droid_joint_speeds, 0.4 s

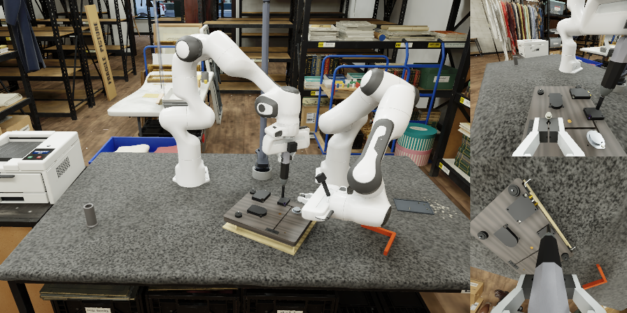R joints 8 -4 52 133 3 48 33, 314 75 259, 2 0 -100, -42 91 -1, 32. L joints -31 40 41 113 50 84 42, 531 116 208, -50 -86 -9, -86 50 0, 2. Camera 1585 -92 879, -90 -3 -44, -3 100 0

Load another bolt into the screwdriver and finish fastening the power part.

[0.00, -0.01, 0.00, -0.01, 0.01, 0.02, -0.01, 0.72, 0.00, 0.00, 0.00, -0.01, 0.00, 0.00, 0.00, 0.96]
